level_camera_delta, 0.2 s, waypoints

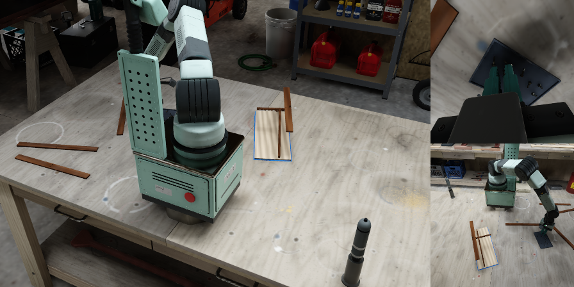R -250 968 1539, 3 100 1, -53 0 85, 10. Camera 1003, -1 58 81, 100 1 0

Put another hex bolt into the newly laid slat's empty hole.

R508502506499502500500
